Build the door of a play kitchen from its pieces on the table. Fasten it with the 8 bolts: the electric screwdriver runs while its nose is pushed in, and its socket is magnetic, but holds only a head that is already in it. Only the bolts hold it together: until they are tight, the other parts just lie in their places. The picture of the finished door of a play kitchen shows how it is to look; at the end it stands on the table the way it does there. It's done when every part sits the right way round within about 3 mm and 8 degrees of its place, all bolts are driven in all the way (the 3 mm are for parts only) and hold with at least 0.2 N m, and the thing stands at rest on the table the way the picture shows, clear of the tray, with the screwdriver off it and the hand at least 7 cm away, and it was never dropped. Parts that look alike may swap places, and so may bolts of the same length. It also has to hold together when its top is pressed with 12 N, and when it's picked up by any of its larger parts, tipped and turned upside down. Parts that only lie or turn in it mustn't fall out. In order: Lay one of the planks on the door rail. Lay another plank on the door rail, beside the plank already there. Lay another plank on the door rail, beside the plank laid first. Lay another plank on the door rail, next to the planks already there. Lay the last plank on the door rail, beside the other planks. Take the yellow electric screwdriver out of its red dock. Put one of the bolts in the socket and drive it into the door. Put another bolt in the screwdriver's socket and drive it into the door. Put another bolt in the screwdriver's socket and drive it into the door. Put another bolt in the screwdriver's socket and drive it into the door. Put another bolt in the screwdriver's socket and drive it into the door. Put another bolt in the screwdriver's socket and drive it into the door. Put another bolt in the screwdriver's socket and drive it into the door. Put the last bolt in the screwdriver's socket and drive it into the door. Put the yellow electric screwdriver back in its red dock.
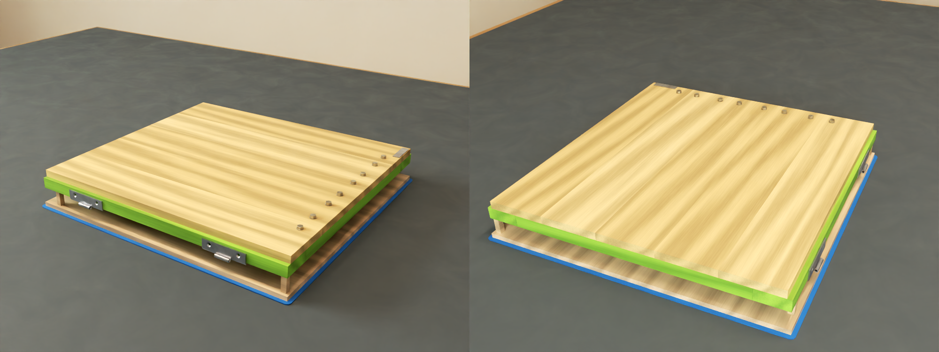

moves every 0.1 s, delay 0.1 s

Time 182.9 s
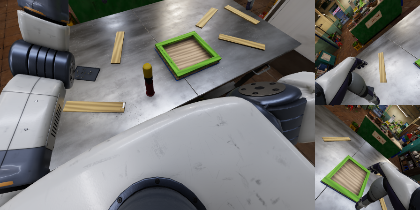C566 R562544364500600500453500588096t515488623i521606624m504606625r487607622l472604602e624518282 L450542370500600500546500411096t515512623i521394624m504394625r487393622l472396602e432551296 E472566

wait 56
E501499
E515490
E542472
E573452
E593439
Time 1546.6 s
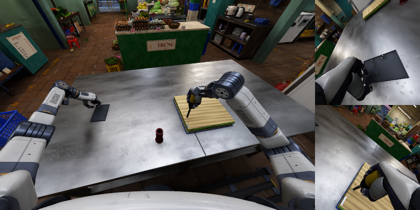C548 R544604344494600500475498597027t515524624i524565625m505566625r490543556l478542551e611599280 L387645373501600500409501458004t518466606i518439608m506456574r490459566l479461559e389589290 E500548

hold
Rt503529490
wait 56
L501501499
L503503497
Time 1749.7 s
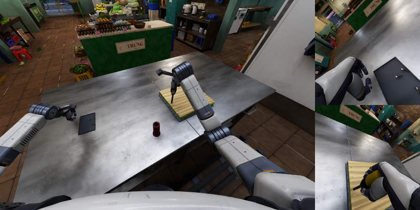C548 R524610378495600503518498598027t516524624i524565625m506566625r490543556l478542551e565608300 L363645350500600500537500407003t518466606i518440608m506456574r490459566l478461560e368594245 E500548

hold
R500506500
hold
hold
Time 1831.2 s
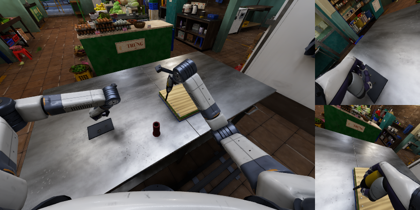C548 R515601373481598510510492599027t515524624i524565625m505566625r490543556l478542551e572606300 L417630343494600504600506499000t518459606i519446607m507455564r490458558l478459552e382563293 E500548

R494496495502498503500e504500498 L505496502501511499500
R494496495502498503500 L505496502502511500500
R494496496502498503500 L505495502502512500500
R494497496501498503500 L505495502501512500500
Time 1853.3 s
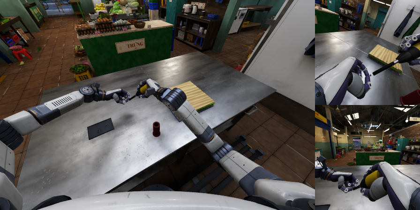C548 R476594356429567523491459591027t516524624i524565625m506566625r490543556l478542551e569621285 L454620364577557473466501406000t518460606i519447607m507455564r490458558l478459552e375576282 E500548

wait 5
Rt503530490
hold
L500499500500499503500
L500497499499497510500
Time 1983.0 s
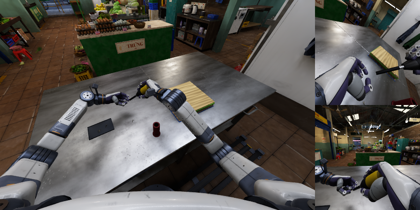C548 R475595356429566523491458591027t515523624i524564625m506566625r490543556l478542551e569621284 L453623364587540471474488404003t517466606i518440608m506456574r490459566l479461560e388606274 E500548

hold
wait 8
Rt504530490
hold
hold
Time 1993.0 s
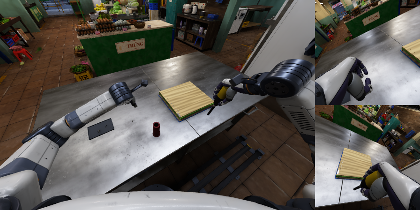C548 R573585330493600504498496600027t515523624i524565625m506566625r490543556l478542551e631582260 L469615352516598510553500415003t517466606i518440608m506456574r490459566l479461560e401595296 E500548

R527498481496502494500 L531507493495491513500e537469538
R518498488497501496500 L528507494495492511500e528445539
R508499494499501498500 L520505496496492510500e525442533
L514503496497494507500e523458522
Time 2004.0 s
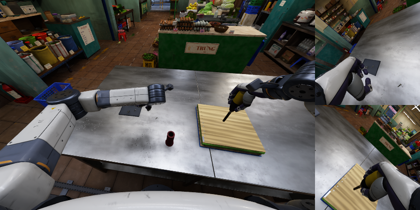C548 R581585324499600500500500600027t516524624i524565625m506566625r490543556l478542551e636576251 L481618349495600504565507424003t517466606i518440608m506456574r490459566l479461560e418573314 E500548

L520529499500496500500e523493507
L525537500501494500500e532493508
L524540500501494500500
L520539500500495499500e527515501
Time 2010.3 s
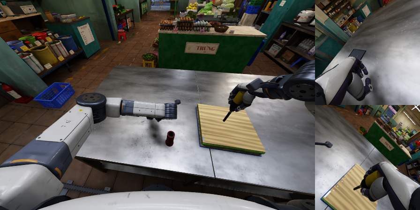C548 R581585324499600500500500600027t516524624i523565625m506566625r490543556l478542551e636576251 L494646349495600504573507432003t517466606i518440608m506456574r490459566l479461560e436579315 E500548

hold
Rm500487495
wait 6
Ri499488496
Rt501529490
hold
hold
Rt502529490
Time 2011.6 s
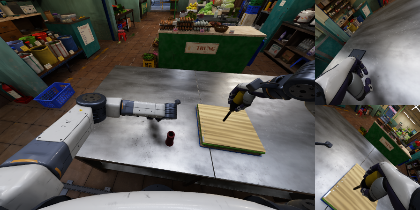C548 R581585324499600500500500600027t515524624i524565625m507566625r490543556l478542551e636576251 L494646349495600504573507432003t517466606i518440608m506456574r490459566l479461560e436579315 E500548

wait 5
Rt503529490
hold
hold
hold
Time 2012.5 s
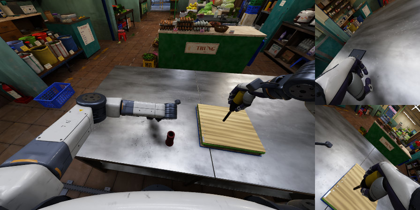C548 R581585324499600500500500600027t516524624i524565625m507566625r490543556l478542551e636576251 L494646349495600504573507432003t517466606i518440608m506456574r490459566l479461560e436579315 E500548

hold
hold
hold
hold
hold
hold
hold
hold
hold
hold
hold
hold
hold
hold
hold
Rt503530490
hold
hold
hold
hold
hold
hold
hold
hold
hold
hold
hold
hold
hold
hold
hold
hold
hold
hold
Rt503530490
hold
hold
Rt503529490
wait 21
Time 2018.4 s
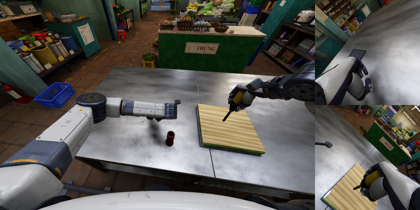C548 R581585324499600500500500600027t516524624i524565625m507566625r490543556l478542551e636576251 L494646349495600504573507432003t517466606i518440608m506456574r490459566l479461560e436579315 E500548

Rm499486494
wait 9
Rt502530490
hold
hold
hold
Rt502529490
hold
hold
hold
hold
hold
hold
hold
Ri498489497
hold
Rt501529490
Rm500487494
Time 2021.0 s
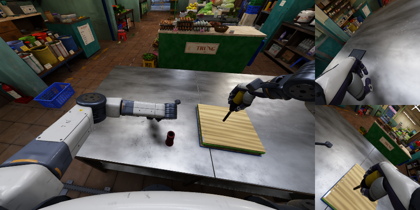C548 R581585324499600500500500600027t516524624i524565625m506566625r490543556l478542551e636576251 L494646349495600504573507432003t517466606i518440608m506456574r490459566l479461560e436579315 E500548

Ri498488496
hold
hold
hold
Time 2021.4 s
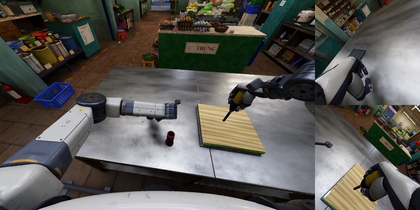C548 R581585324499600500500500600027t515524624i524565625m506566625r490543556l478542551e636576251 L494646349495600504573507432003t517466606i518440608m506456574r490459566l479461560e436579315 E500548

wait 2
L498500499
L489497497
L478495495
L471494494500503500500e470492498
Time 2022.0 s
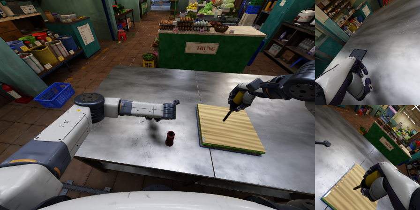C548 R581585324499600500500500600027t515524624i524565625m506566625r490543556l478542551e635576251 L490645348495600504573507432003t517466606i518440608m506456574r490459566l479461560e431578315 E500548

L470496493500506500500
L474499494500511500500
L480501496500516500500
Rt502529490 L483501497500518500500
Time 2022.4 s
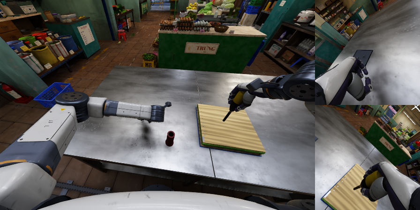C548 R581585324499600500500500600027t515524624i524565625m506566625r490543556l478542551e636576251 L480644346495600505564507424003t517466606i518440608m506456574r490459566l479461560e421576314 E500548

L484502496500519500500e471487493
L485502496500519500500
L485502497500518500500
L487502497500515500500
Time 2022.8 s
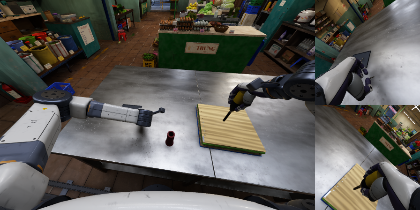C548 R581584324499600500500500600027t515524624i524565625m506566625r490543556l478542551e636575251 L473644344497600506538507408003t517466606i518440608m506456574r490459566l479461560e406570310 E500548

L490502498500512500500
L494501499500507500500
hold
hold
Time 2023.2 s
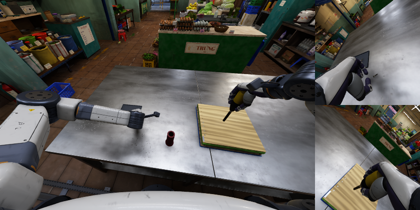C548 R581584324499600500500500600027t515524624i524565625m506566625r490543556l478542551e636575251 L470645344497600507527507404003t517466606i518440608m506456574r490459566l479461560e401569307 E500548

hold
hold
Rt503529490
hold
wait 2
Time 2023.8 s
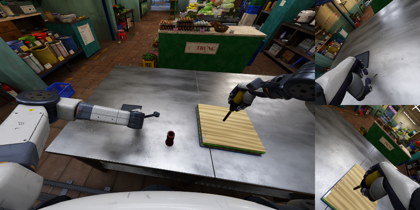C548 R581584324499600500500500600027t516524624i524565625m507567625r490543556l478542551e636575251 L470645344497600506528507404003t517466606i518440608m506456574r490459566l479461560e401569307 E500548

hold
hold
hold
hold
hold
hold
hold
Rm500487495
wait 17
Rm499487495
hold
hold
hold
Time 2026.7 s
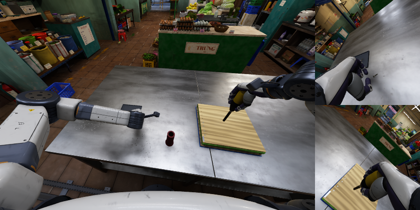C548 R581584324499600500500500600027t516524624i524565625m506566625r490543556l478542551e636575251 L470645344497600506528507404003t517466606i518440608m506456574r490459566l479461560e401569307 E500548

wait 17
Rt502529490
hold
hold
hold
hold
hold
hold
L500499500500501500500
L500499500499504500500
L501498501498509501500
L502496501498514501500e493488498
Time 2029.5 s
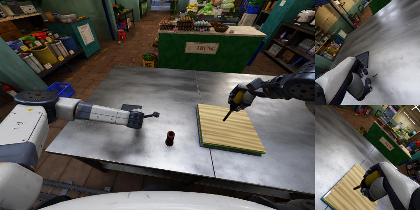C548 R581584324499600500500500600027t516524624i524565625m506566625r490543556l478542551e636575251 L470645344497600505521506402003t517466606i518440608m506456574r490459566l479461560e400568307 E500548

L502495502498517501500
L502495502497518501500
L502496501496518501500
L502495501497518501500
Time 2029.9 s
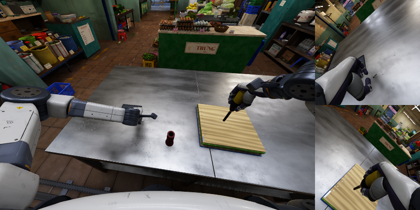C548 R581584324499600500500500600027t516524624i524565625m506566625r490543556l478542551e636575251 L471643344496600502496502400003t517466606i518440608m506456574r490459566l479461560e396562305 E500548

L502495501497519501500e493485497
Re500499499 L502496501497519502500
L502496502497518502500
L502495502497518501500
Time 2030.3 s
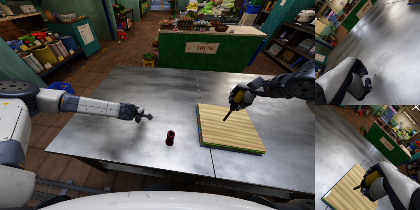C548 R581585324499600500500500600027t516524624i524565625m506566625r490543556l478542551e636576251 L472642345494600499469497405003t517466606i518440608m506456574r490459566l479461560e394556304 E500548

L501497500496519501500
L501495501496519501500
L502495501497518502500
L502495501497518502500
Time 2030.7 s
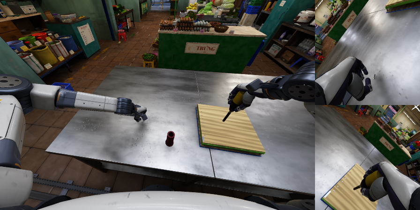C548 R581585324499600500500500600027t516524624i524565625m506566625r490543556l478542551e636576251 L473640345491599496445491417003t517466606i518440608m506456574r490459566l479461560e393551304 E500548

L502496501497519501500
L502496502497519501500
L502496501497518502500e503493501
Re500499500 L502495501497519502500
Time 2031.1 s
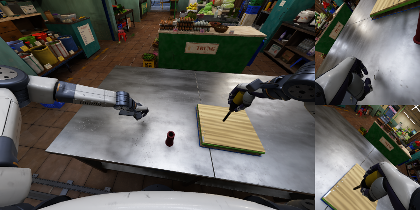C548 R581585324499600500500500600027t516524624i524565625m506566625r490543556l478542551e636576251 L474638346487599495425487435003t517466606i518440608m506456574r490459566l479461560e395545305 E500548

L502496501497519501500e503497502
L502496502497519500500
L501500500497519500500
L502499501498519500500
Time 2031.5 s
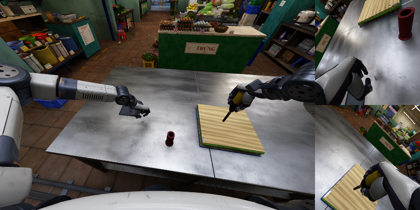C548 R581585324499600500500500600027t516524624i524565625m506566625r490543556l478542551e636576251 L474637346484599494411484458003t517466606i518440608m506456574r490459566l479461560e397546306 E500548

L502500501498519500500
L501501501498519499500
L501501501498519498500
L501502501498519498500
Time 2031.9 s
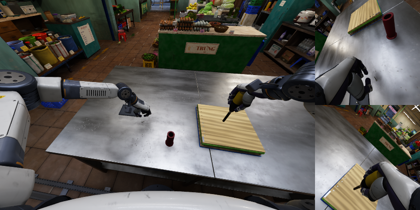C548 R581585324499600500500500600027t516524624i524565625m506566625r490543556l478542551e636576251 L475637347484599496403484484003t517466606i518440608m506456574r490459566l479461560e397552306 E500548

L501503500498519498500e505513503
L501504500499519497500
Rt501529490 L502504501499519497500
L501504501498519497500
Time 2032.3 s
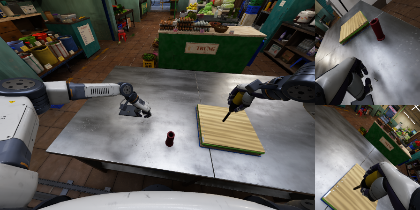C548 R581586324499600500500500600027t515524624i524565625m506567625r490543556l478542551e636576250 L475639347487599498401488512003t517466606i518440608m506456574r490459566l479461560e399559307 E500548

L501504501498518497500
L501504501499518497500
L502504501499519497500
L501504501498519497500e515508507
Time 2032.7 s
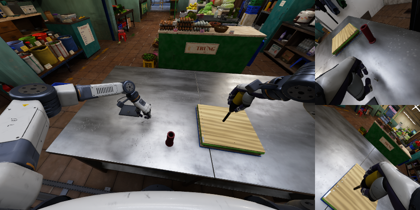C548 R581586324499600500500500600027t515524624i524565625m506567625r490543556l478542551e636576250 L476641348491600498408492538003t517466606i518440608m506456574r490459566l479461560e403564309 E500548

L502505501498519497500
Rt502529490 L502504502499518497500
L502504501499518497500
L501504501498519497500
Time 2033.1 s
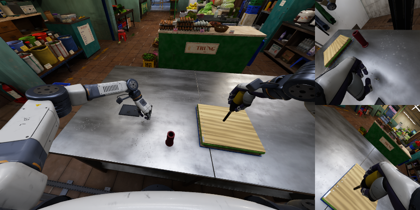C548 R581585324499600500500500600027t515524624i524565625m506567625r490543556l478542551e635576251 L477641348495600498419497559003t517466606i518440608m506456574r490459566l479461560e408566311 E500548

L501505500498519497500
L501505501499518497500e519504506
L501505501499518497500
L500503501498518497500
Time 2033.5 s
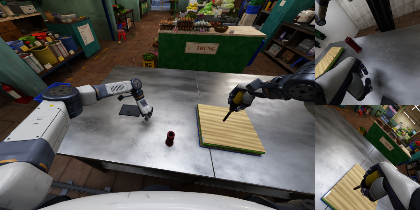C548 R581585324499600500500500600027t515524624i524565625m506567625r490543556l478542551e636576251 L478644349500600497441503581003t517466606i518440608m506456574r490459566l479461560e418570314 E500548

Rt503530490 L501504501498518497500
L501504502499516498500
L501503501499513498500
L501502500500508499500
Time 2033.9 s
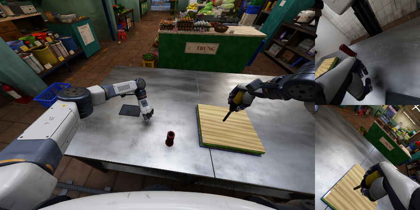C548 R581585324499600500500500600027t515524624i524565625m506567625r490543556l478542551e635576251 L478645349503600494461507592003t517466606i518440608m506456574r490459566l479461560e426572316 E500548

Rt502529490 L501501500500504500500
L500500500500501500500
hold
hold
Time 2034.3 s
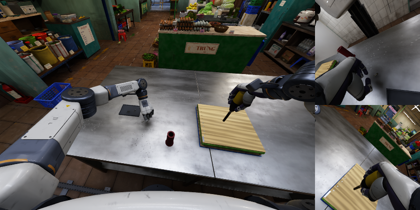C548 R581585324499600500500500600027t515524624i524565625m506567625r490543556l478542551e636576251 L478646349503600494464507593003t517466606i518440608m506456574r490459566l479461560e427573316 E500548

hold
hold
hold
hold
hold
Rt503530490
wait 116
L499500499
L497502497500501500500
L495505496500502500500
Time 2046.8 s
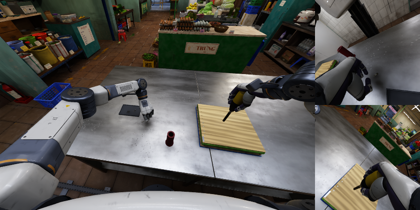C548 R581585324499600500500500600027t516524624i524565625m506567625r490543556l478542551e636576251 L478646349503600494464507593003t517466606i518440608m506456574r490459566l479461560e427573316 E500548

L494507495500502500500
L494507495500502500500
L495506496
L496506497500501500500
